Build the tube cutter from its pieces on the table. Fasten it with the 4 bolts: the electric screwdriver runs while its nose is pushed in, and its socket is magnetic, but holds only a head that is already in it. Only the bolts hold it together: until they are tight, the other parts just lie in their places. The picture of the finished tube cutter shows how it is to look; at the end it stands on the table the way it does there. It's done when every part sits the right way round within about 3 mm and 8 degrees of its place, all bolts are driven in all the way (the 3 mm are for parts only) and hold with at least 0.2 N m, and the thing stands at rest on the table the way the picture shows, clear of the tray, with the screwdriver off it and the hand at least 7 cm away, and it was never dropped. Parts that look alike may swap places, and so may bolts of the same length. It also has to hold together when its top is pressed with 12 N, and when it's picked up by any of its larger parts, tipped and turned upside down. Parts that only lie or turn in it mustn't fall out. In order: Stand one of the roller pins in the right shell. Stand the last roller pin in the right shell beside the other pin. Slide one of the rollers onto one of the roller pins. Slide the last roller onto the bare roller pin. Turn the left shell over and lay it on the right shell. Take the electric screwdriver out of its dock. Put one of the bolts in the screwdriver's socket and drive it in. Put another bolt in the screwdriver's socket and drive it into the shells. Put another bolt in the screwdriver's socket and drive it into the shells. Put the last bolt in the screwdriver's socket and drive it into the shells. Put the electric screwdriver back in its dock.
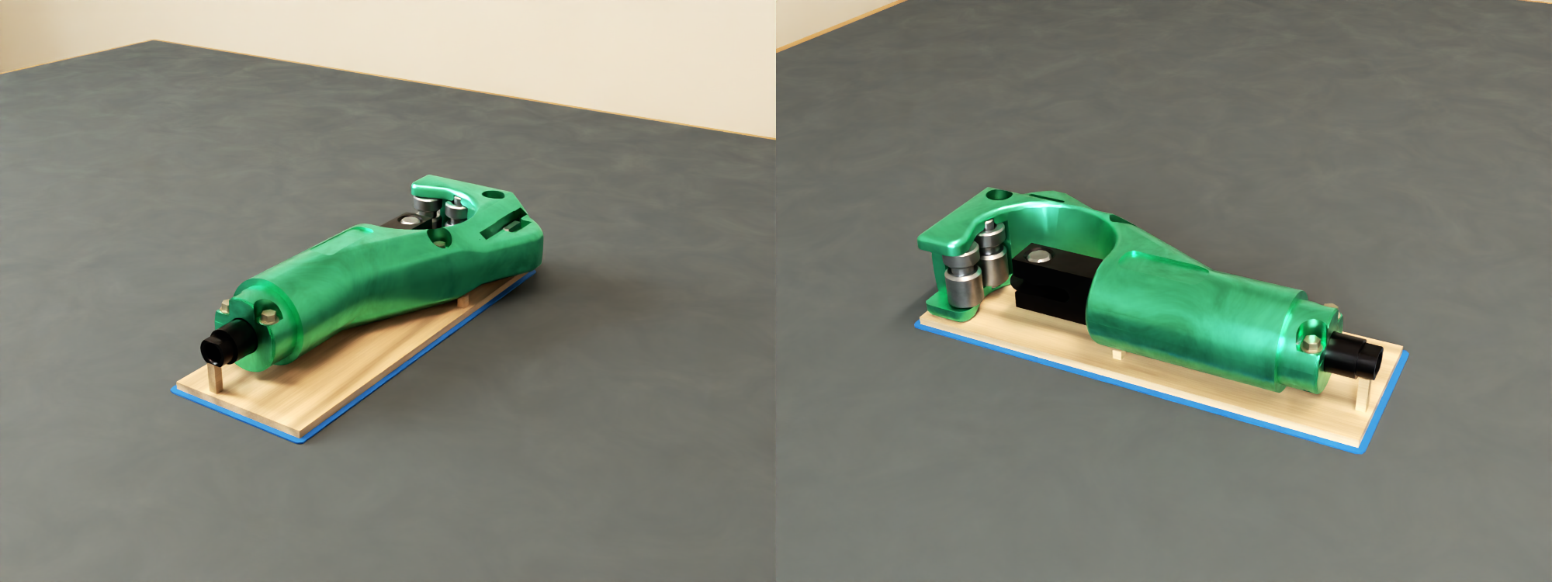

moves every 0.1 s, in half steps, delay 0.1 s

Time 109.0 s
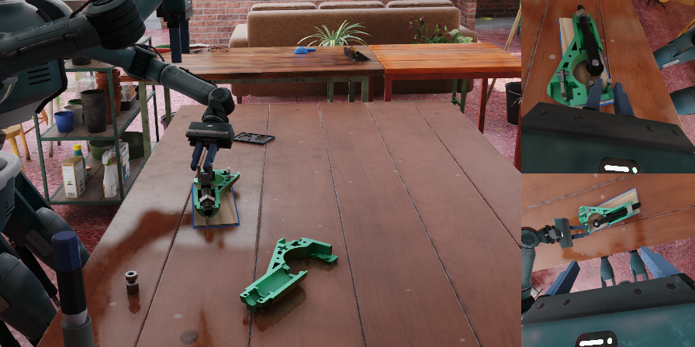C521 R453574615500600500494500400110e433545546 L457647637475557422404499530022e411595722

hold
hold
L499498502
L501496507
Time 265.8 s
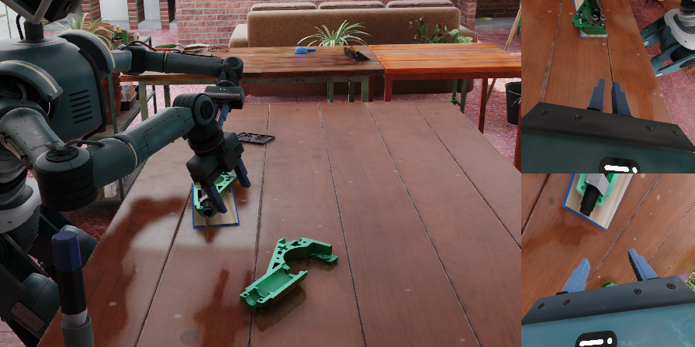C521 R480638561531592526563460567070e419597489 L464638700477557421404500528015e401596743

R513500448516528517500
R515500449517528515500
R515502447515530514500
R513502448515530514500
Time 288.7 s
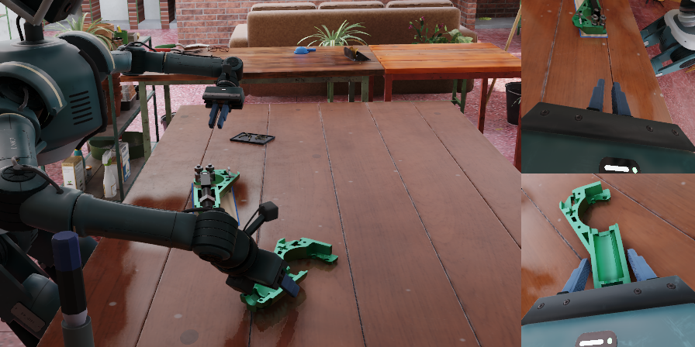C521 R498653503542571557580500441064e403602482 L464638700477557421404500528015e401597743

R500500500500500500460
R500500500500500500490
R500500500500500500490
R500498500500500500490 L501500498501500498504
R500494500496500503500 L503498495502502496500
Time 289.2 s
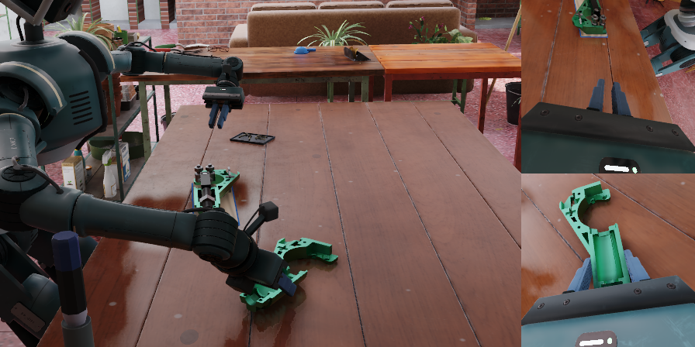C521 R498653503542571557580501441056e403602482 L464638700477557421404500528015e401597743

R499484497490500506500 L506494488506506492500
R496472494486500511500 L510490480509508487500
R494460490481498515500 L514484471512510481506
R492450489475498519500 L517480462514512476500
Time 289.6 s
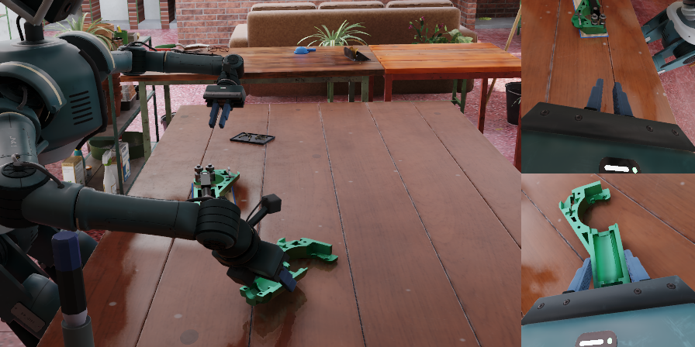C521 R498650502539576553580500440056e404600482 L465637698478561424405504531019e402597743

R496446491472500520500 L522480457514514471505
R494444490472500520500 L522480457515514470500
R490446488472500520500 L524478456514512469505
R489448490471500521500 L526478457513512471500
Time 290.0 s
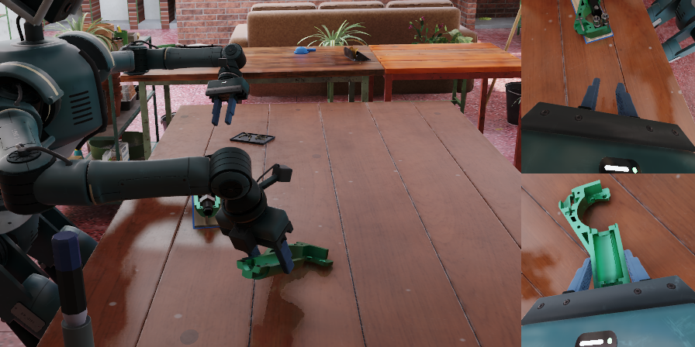C521 R497640500526590535580500441056e408595483 L469633690484572433411518541030e404597743

R490450488473500522500 L526478457513512471503
R490454488473500522500 L525480455514514469500
R489456486472500520500 L523484455514516469500
R489458486471500521500 L523484458513518471500
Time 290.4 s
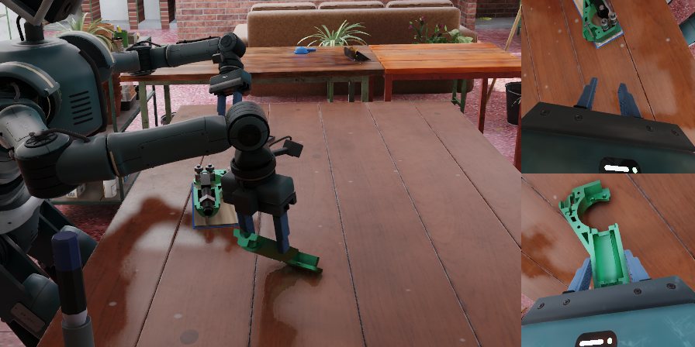C521 R494631497510598514580500441056e416590486 L475628680495581442420532552038e409597741

R488460485471500521500 L523486460513518471500
R487464487471500521500 L523484460513516471500
R486466488471500521500e528472521 L518482460511516470500
R487466487470500523500 L519480458508516471500
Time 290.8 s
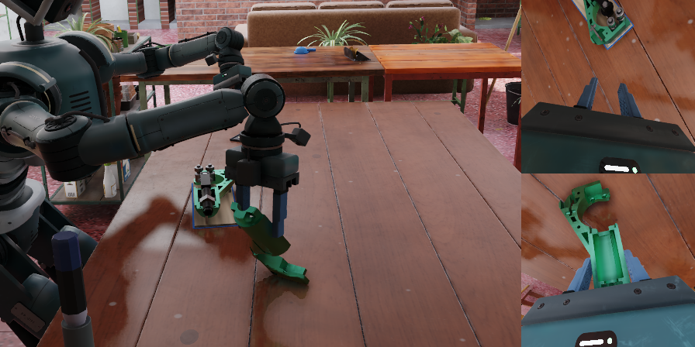C521 R492623494495600492581499441056e423585491 L480625672506586450436542564038e415598738

R488466485471500521500e524462523 L519482458506516470500
R487468482471500521500e521458524 L520484456504516471500
R487466482471500521500e520448528 L520482456504516471500
R489464486470500523500e521442533 L520480456506516470500e522496487
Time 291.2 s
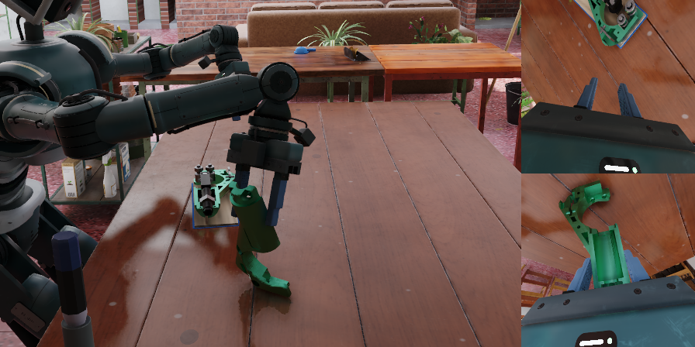C521 R489617490479593470581499441056e428578496 L484621663519586453454550573038e420599736

R489462486471500521500e520442535 L517482457508516471500
R490460488472498520500e516444535 L514482455507518472500
R488462492476492517500e508454529 L512488454509518473500
R490462497480486512500 L514486455510518471500
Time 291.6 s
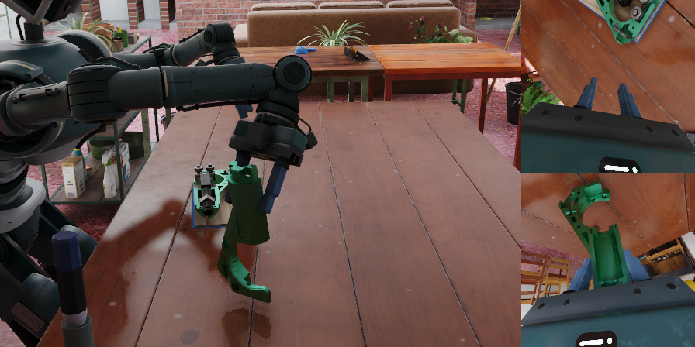C521 R486610487465580451581499442056e432566503 L488617653531583454475554580038e425599732

R491466504487478509500e487470503 L515486454509520469500
R493470510493472505500 L513486453506520470500
R495474515496466503500 L512486454505520469500
R494476517499464502500 L511484452503520468500
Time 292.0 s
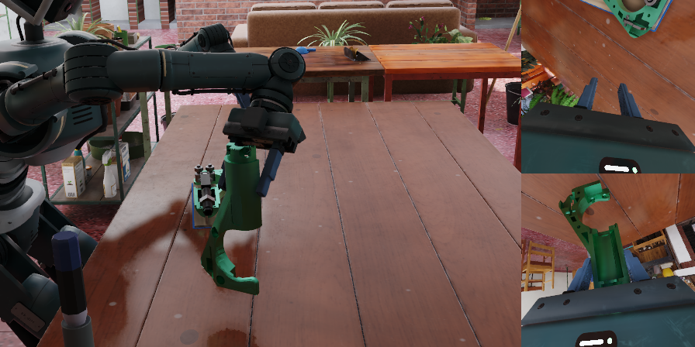C521 R485603487469572438589499454056e430559503 L491614643542579454497551586038e431600728

R493478519499464502500 L509482451500522469500
R492476521499462502500 L508482453499522470500
R493476523499462502500 L507484452499520470500
R493476523502462501500 L503486450499520470500
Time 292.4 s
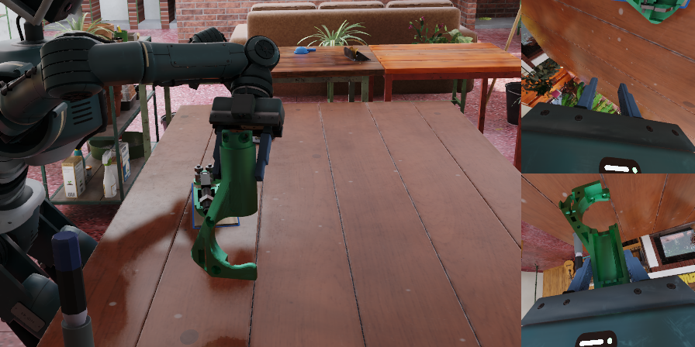C521 R483599490486571431598499480056e423556499 L493610633551569448522548585038e434602725

R494478521502462501500 L498486450501520471500
R495478520500462500500 L495486453503518472500
R495478520499462502500e464492482 L492486453506518471500e515502483
R494478521499464502500 L492490453506518471500
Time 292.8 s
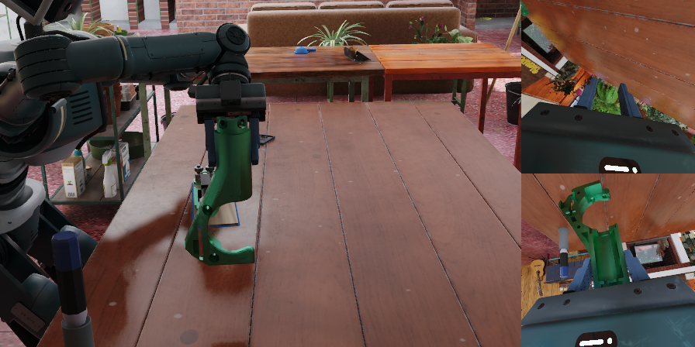C521 R482594494506571430600499508056e416555494 L493607623556558441543540581038e437604721

R495476522500462500500 L492490453505520473500
R497476523500462500500 L489490454503520472500
R497480519498470499500 L490490466502516479500
L495494484501508489500
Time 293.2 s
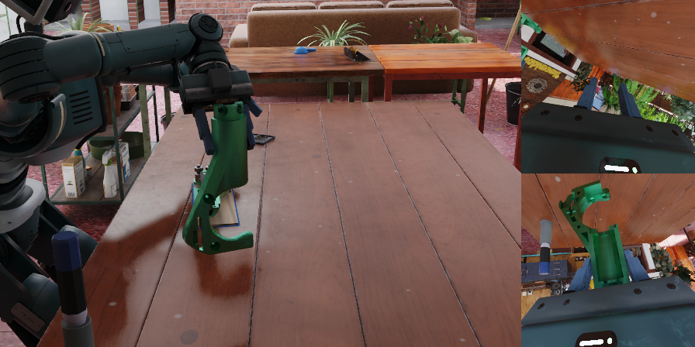C521 R481590498525571435594499535056e408555490 L491605613558549435561527575038e440605717

R498496504 L499498497
R499498502499500502500
hold
hold
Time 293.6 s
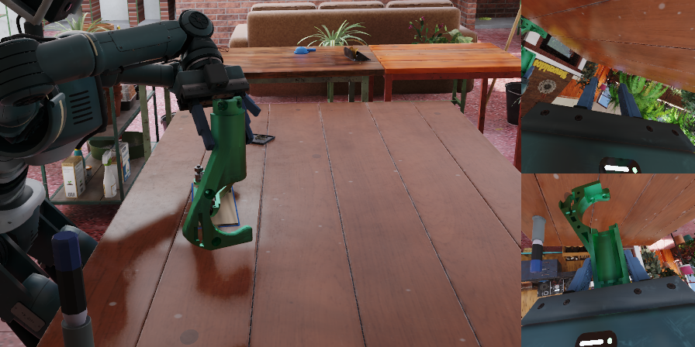C521 R481589499529571436591499541056e407556489 L490604610558546433565524573038e441606716

R499496502498498499500 L501500498501500498500
R497490510498486499500 L499496484501508489500
R495482520500472500500 L497490467500516478500
R492476525500464500500 L491488455498522472500
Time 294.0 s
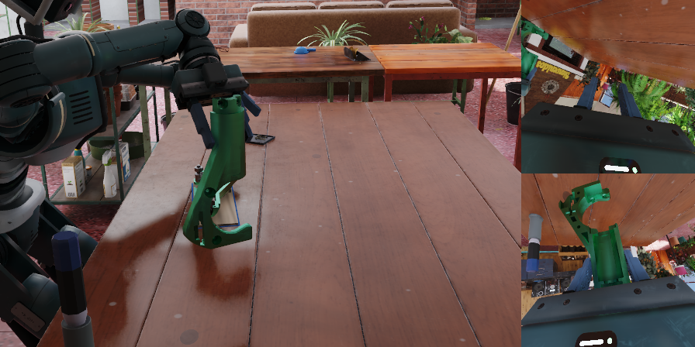C521 R481588500534571438588499547056e406556489 L490604608558544431568520570038e441606715

R492476525500462500500 L488488453497524471500
R494478526499462502500 L486488453497524471500
R491476527497462501500e467512486 L486488453497524471500
R491476527498460499500 L486490453497524471500e510504485
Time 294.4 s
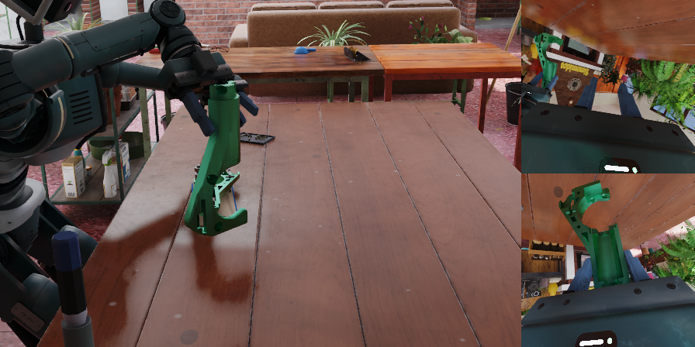C521 R480584505549571450572500569056e400559485 L488601598553531421582505557038e443609712

R493476528500462500500 L482490455498522472500
R493478528500462500500 L477490457501522471500
R493476528498462499500 L472490461501522471500
R492478525498462499500 L470492462501522471500
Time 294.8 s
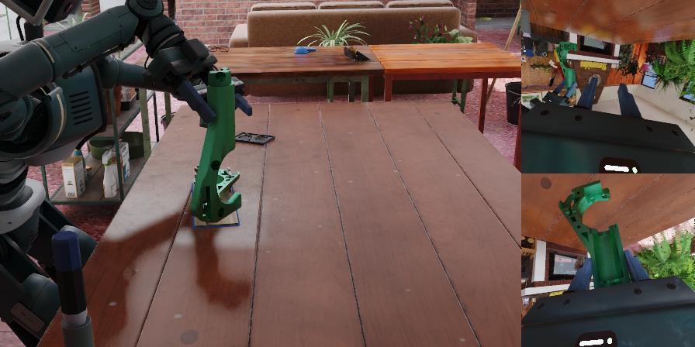C521 R478580511561571465550499587056e394562482 L484599589545521413589488543038e445609709

R492480525500462500500 L466494460500522473500
R489486526500462500500 L467494459498524472500
R486490527500462500500 L465492458498524472500
R486494527498462499500 L469492460498524472500
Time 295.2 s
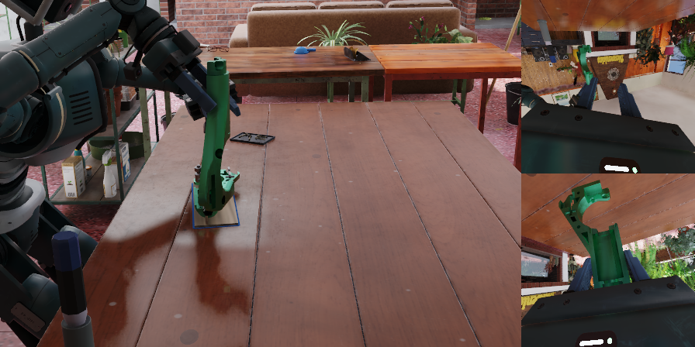C521 R477576516568572483524499597056e390567480 L477598580533512406591469528038e447608705

R486496529498462499500 L468492461497524471500
R486498527500462500500 L468490461497524471500
R488500528500462500500 L468488461496524473500
R489500526501462498500 L472490466496522478500
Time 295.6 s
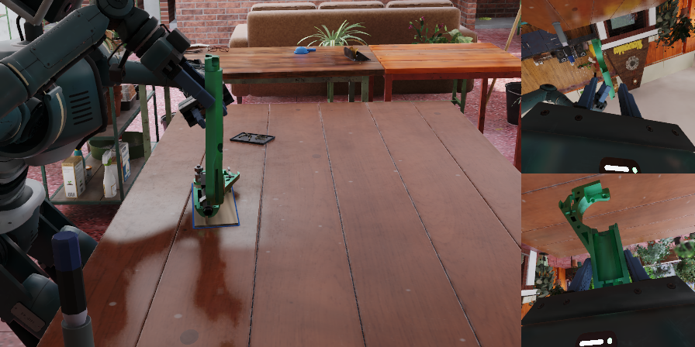C521 R475576522570572503497499600056e387572478 L470596572518505402586451513038e451603701

R489500526498462499500 L478494473496518482500
R487498525498462499500 L485496481497514487500
R488498528500462500500 L490498488497508492500
R486500529500462500500 L494498495498504495500
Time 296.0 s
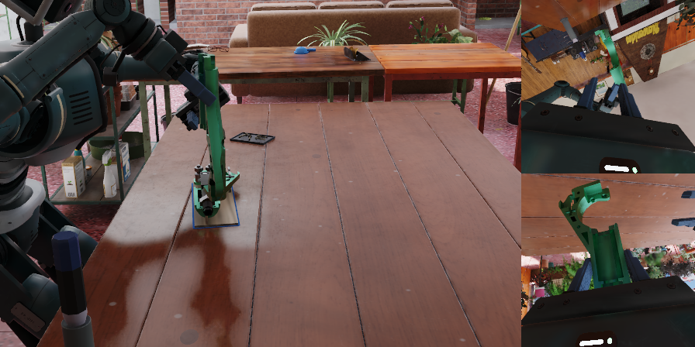C521 R473577527566572522469499595056e385576478 L466595567506501400581442505038e454596697

R486500529500462500500
R482498527499462497500
R481496524501462498500
R481496524500462500500
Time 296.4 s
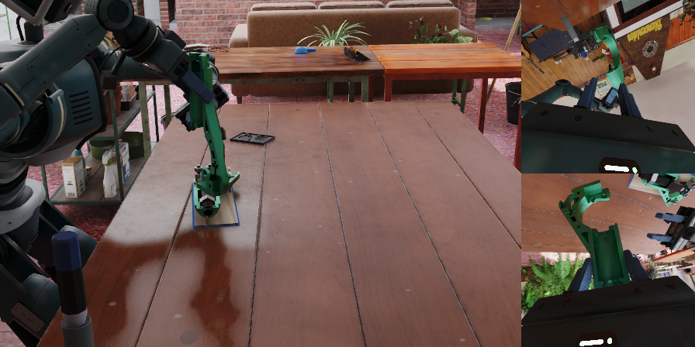C521 R470577533558571539444499583056e384577477 L465595566505500400580440504038e455595696

R483498525500460500500e500492500
R482498527498462499500
R480498526499462497500
R481500524499462497500
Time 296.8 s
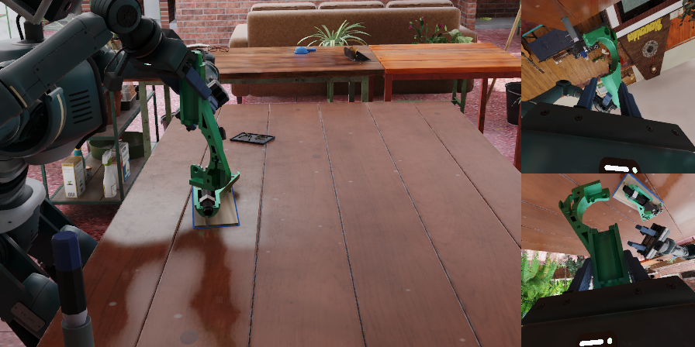C521 R466577539544572554423499564056e385576478 L465595566505500400580440504038e455595696

R484498523501462498500
R483496525500462500500
R482496522500462500500
R482498522500462500500
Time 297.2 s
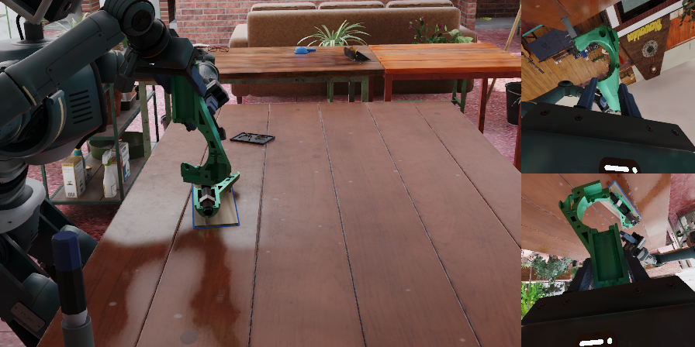C521 R463577544528571564409499540056e388574478 L465595567505500400580440504038e454595696

R480498521501462498500e517480506
R482498522499462497500
R482498522499464497500
R484500519500470500500
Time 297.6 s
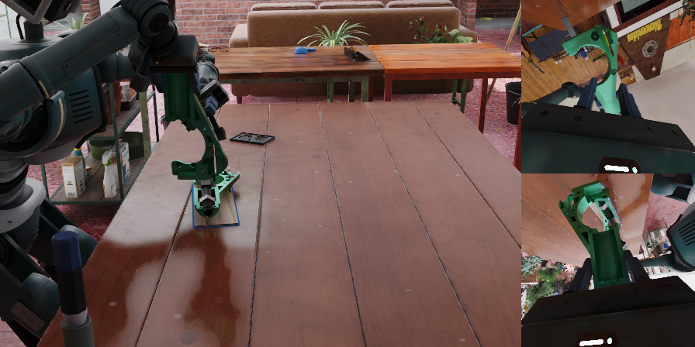C521 R459577549509571569401499514056e392570480 L465595567505500400580440504038e454595696

R487500513502474501500
R489498508500482500500
R496498504501488498500
R496496503
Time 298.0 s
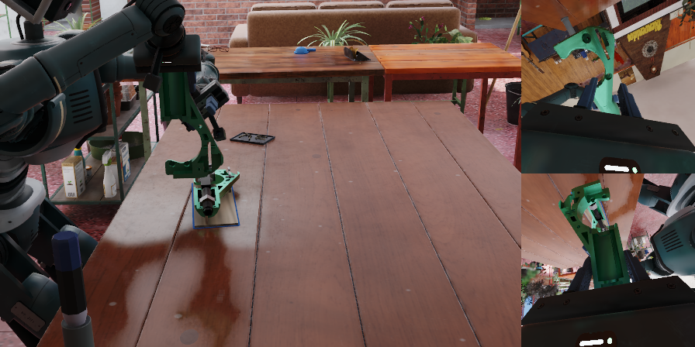C521 R457577552497572570400499497056e396568481 L465595567505500400580441504038e454595696

hold
hold
hold
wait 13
L501498494
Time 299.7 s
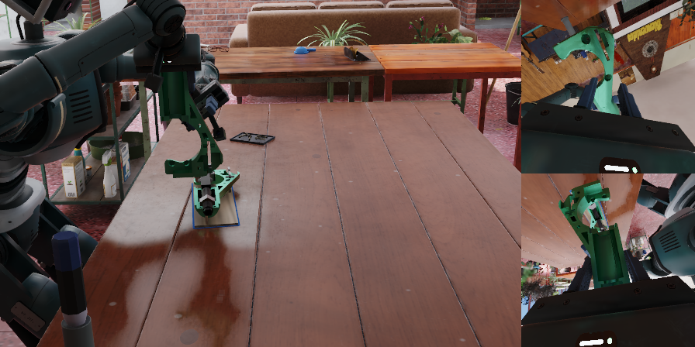C521 R456577552496571570400499496056e396568481 L465595567505500400580440504038e454595696

L501498485
L500496473
L500496464498500499500
L499496462
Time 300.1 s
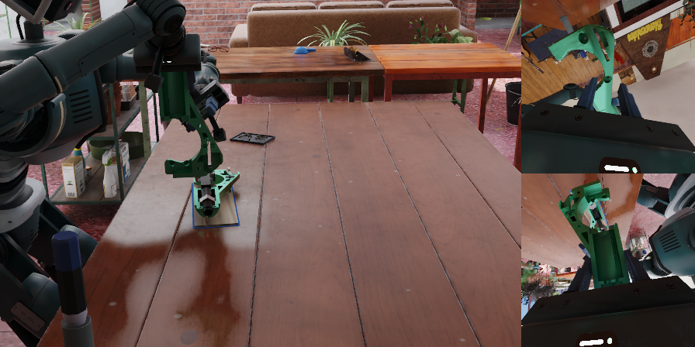C521 R456577553496571570400499496056e396568481 L465594563505500400580440504038e455596693

L502498465
L501498471
L502498474
L503498477
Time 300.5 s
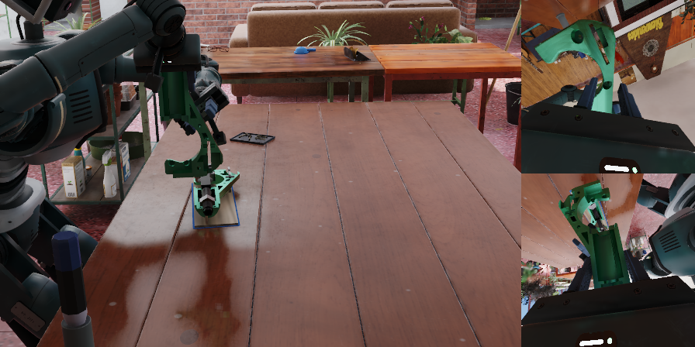C521 R456577552496571570400499496056e396568481 L465594556505499400580440505038e457598686

L502498479
L500498482
L500498487
hold
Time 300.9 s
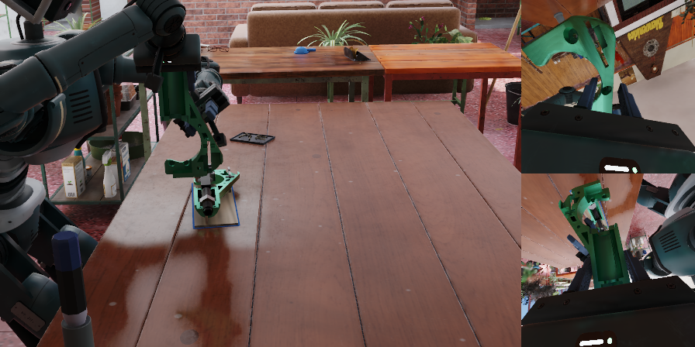C521 R456577552496571570400499496056e396568481 L466593551505499400580440505038e458598681

hold
hold
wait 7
L500500500499500502462
hold
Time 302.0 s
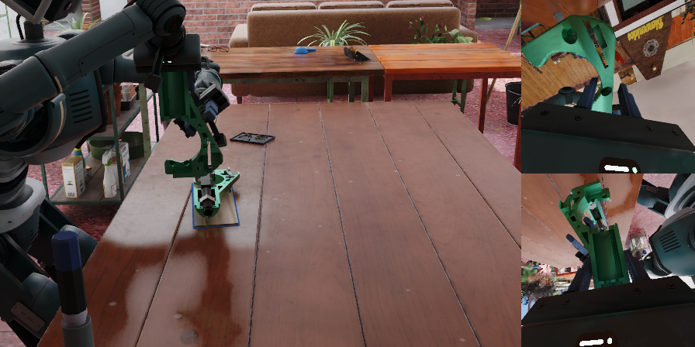C521 R456577552496571570400499496056e396568481 L466593551505499400580440505037e458598681

hold
R498500499
hold
hold
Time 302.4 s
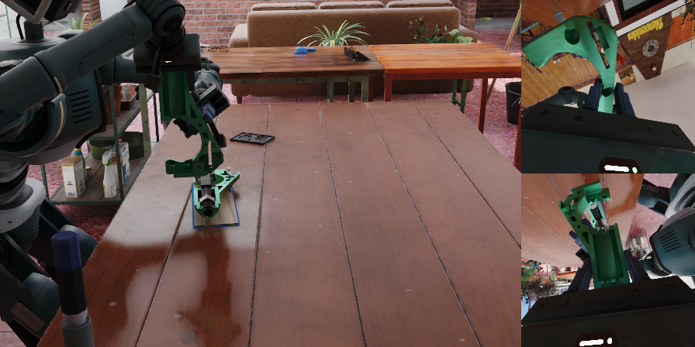C521 R457577552497571570400500496056e396568481 L466594551505499400580441505024e458599681

hold
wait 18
R499500502499500502515
R499500502499500502504
R500500500499498502511
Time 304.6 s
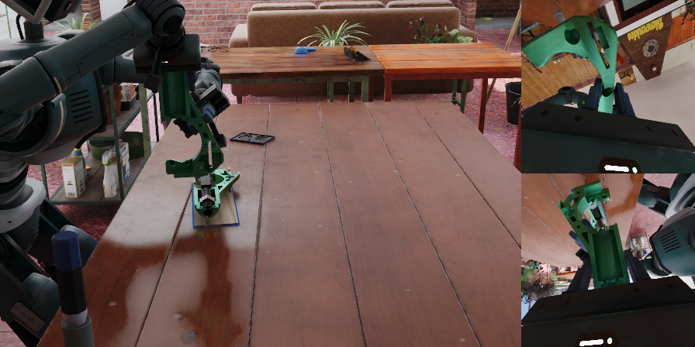C521 R457577552497571570400500496060e396568481 L466594551505499400580441505024e458598681

R500500500
hold
hold
R499500497
R499498493
